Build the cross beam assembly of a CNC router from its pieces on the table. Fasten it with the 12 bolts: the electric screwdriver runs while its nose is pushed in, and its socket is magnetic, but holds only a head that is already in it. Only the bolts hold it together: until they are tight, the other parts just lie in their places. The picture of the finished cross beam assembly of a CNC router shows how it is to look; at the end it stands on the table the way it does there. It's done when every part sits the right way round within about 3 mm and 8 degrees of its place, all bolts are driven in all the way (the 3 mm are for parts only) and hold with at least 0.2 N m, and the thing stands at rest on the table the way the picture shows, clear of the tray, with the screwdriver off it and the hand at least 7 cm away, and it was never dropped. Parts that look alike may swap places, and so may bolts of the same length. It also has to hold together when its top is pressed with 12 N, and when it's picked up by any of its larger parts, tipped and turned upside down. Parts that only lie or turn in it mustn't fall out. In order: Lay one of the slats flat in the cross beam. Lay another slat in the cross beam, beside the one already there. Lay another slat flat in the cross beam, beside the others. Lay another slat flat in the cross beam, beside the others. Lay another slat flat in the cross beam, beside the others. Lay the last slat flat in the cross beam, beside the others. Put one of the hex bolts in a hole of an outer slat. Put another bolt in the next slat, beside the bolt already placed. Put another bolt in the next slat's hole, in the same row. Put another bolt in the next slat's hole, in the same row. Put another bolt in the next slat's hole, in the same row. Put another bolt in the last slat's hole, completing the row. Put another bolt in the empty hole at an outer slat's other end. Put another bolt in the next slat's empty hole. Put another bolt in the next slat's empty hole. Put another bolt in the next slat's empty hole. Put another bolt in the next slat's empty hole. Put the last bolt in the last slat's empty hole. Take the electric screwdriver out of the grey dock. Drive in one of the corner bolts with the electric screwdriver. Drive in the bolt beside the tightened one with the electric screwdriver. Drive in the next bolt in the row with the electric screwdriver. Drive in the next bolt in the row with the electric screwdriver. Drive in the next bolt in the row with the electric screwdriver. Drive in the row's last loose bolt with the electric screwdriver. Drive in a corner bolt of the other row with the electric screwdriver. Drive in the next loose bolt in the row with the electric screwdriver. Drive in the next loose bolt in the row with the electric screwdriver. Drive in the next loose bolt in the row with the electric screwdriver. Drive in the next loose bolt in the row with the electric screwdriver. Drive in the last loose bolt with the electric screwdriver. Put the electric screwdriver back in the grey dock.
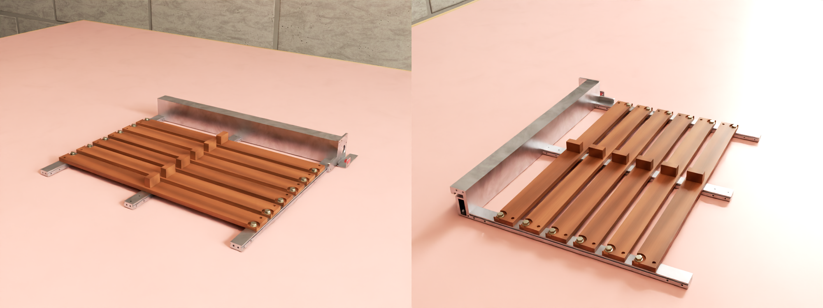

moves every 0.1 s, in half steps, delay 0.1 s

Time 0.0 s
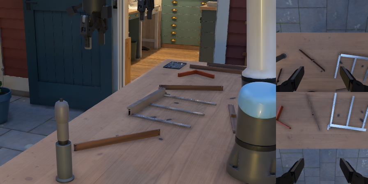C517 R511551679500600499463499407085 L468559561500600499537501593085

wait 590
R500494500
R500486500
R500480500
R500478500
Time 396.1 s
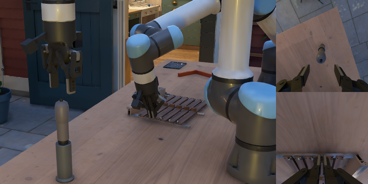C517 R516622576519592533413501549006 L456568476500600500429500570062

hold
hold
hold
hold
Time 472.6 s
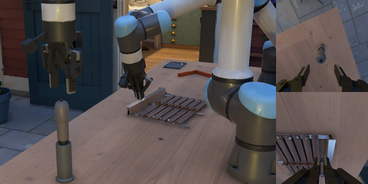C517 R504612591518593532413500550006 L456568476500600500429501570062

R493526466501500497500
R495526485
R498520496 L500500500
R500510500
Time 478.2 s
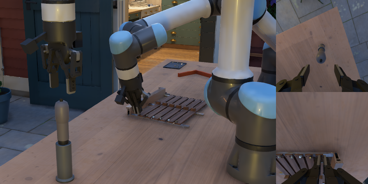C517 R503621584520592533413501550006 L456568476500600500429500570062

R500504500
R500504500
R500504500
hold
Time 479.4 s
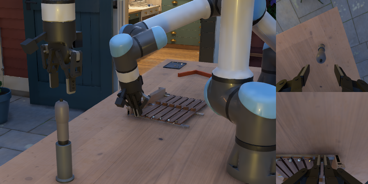C517 R503623584520592533413501550006 L456568476500600500429500570062

hold
hold
hold
hold
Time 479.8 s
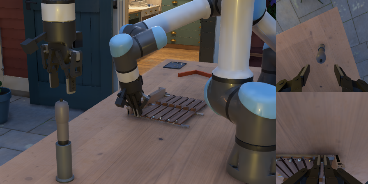C517 R503623584520592533413501550006 L456568476500600500429500570062

hold
hold
hold
hold
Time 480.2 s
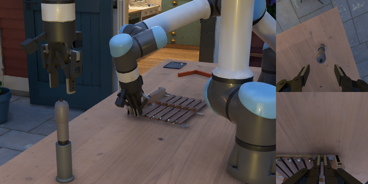C517 R503623584520592533413501550006 L456568476500600500429500570062

hold
hold
hold
hold
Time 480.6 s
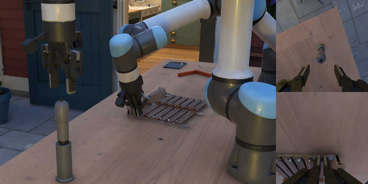C517 R503623584520592533413501550006 L456568476500600500429500570062

hold
hold
hold
hold
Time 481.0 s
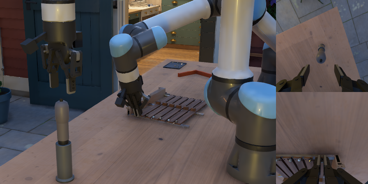C517 R503623584520592533413501550006 L456568476500600500429500570062

hold
hold
hold
hold
hold
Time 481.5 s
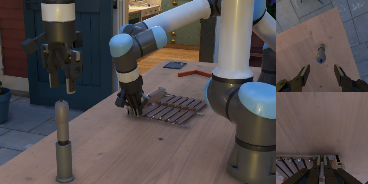C517 R503623584520592533413501550006 L456568476500600500429500570062

hold
hold
hold
hold
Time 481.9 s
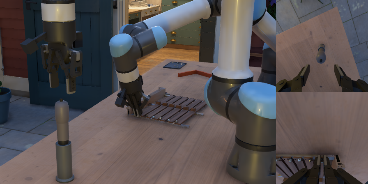C517 R503623584520592533413501550006 L456568476500600500429500570062

hold
hold
hold
hold
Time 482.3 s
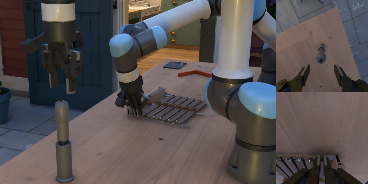C517 R503623584520592533413501550006 L456568476500600500429500570062

hold
hold
hold
hold
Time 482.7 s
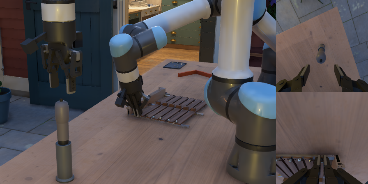C517 R503623584520592533413501550006 L456568476500600500429500570062

hold
hold
hold
hold
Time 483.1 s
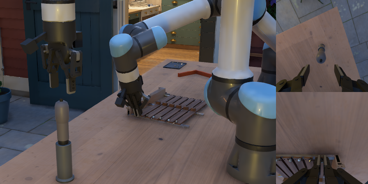C517 R503623584520592533413501550006 L456568476500600500429500570062

hold
hold
hold
hold
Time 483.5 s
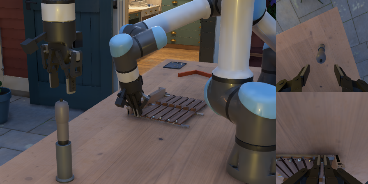C517 R503623584520592533413501550006 L456568476500600500429500570062

hold
hold
hold
hold
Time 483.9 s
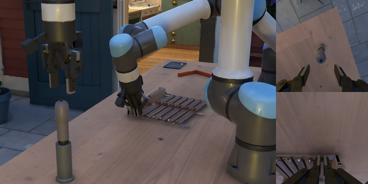C517 R503623584520592533413501550006 L456568476500600500429500570062

hold
hold
R500502500502500499515
R500502500502500499506
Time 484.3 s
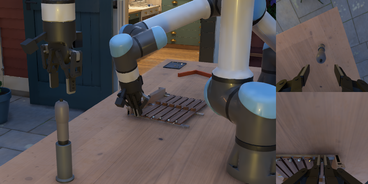C517 R503623584520592533413501550006 L456568476500600500429500570062

hold
hold
hold
R501496502
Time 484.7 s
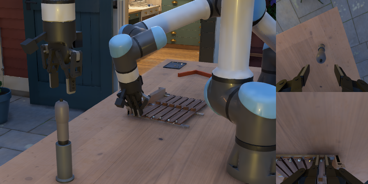C517 R503623584520592533413501550012 L456568476500600500429500570062

R501490502
R500482500
R500478500
R501470513498500501500
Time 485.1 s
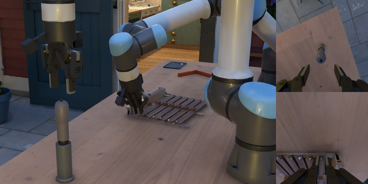C517 R503621584520592533413501550012 L456568476500600500429500570062

R506462532496498502500
R515460559495496504500
R522472585492492506500 L500500500
R526484598487488506500
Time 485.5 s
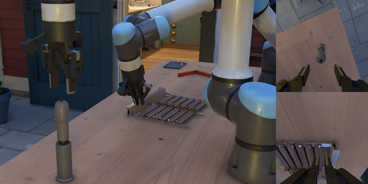C517 R504614591518593532413501549012 L456568476500600500429500570062

R528494602487488506500
R528498602487486506500
R526498603486486507508
R524496603483484506500
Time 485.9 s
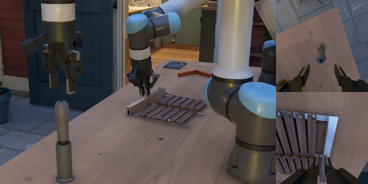C517 R510613612511596524408501540012 L456568476500600500429500570062

R527496604481484507500
R528498602481482507500
R528500597481482507500
R526500598480482505500
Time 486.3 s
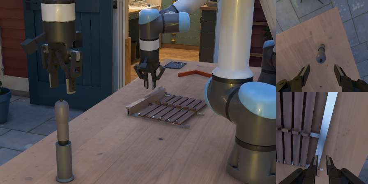C517 R516612635504599511404501528020 L456568476500600500429500570062

R526498598479482503500
R525498601478480504500
R526500603477480502500
R529502604476480500500
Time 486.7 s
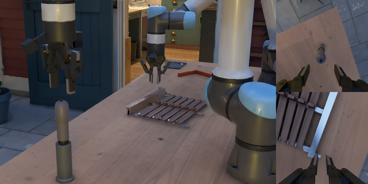C517 R523612659499600493401500512020 L456568476500600500429500570062

R526502603478480499500
R525502605478478499500
R524502602477478498500
R526502603475478499500
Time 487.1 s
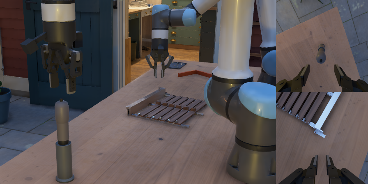C517 R528612679500597478400500498020 L456568476500600500429500570062

R526500603476478496500
R525500601478480495500
R527498600477480493500
R530498601477478493500
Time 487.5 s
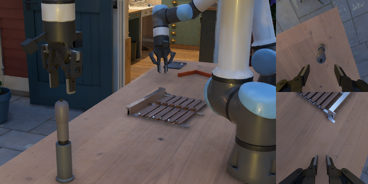C517 R533612701506592461402499483020 L456568476500600500429500570062

R531500603479478492500
R531502603478478491500
R530502601480480490500
R530502601480480490500
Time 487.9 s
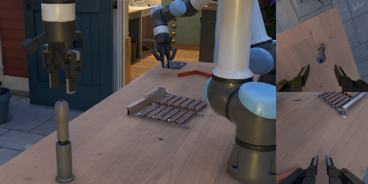C517 R541612726518582446406498466020 L456568476500600500429500570062

R531504603481480489500
R529506604481480489500
R526502603483482488500
R527500604483482488500
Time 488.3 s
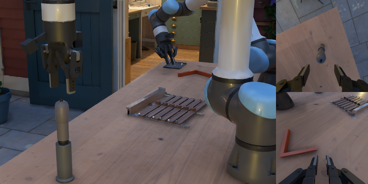C517 R546612745529574439411498455020 L456568476500600500429500570062

R529500604486484489500
R530504601488484488500
R529508599488486488500
R526512587489488490500
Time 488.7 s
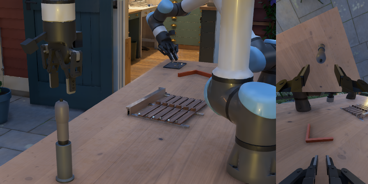C517 R553612768541565436416499446020 L456568476500600500429500570062

R522516576492490493500 L500500500
R516520557495492494500
R509528538497494495500
R503528521
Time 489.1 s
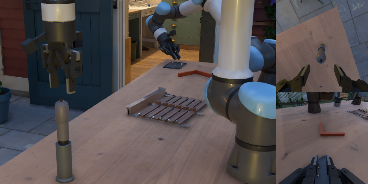C517 R558615784548559434420499440020 L456568476500600500429500570062

R497522508
R496512502
hold
hold
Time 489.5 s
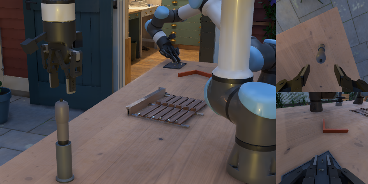C517 R558619787550558435421500439020 L456568476500600500429500570062

hold
hold
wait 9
R500500500500500500490
R500504500
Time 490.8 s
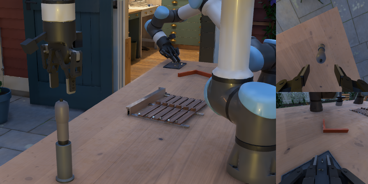C517 R558619787550558435421500439020 L456568476500600500429500570062

R500508500
R501510497
R503510496
R501510497500498500500
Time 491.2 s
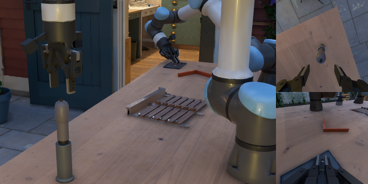C517 R558621787550558435421500439010 L456568476500600500429500570062

R501510497
R501510497
R502508499
R502506499
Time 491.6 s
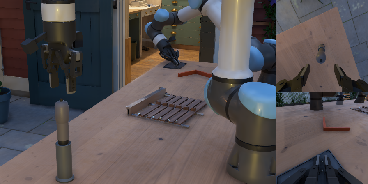C517 R558623786550558436421500438010 L456568476500600500429500570062

R502504499
R502504499
R502504499
R502504499
